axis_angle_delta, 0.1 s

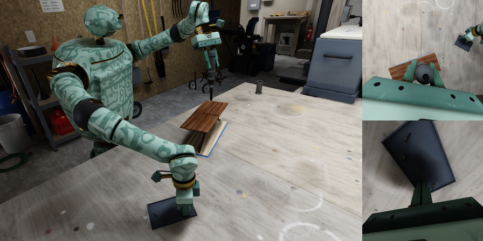R 618 -417 15, 0 0 -100, -32 95 0, 2. L 619 8 372, 31 -26 -91, -64 -77 0, 31. Base. Camera 782 -847 601, -30 82 -48, 95 31 -6

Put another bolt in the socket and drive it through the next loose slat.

right position: 0.0 0.1 0.0; rotation: -0.18 -0.98 0.10 0.1; gripper: 0.0
left position: 0.0 0.0 0.1; gripper: 0.0
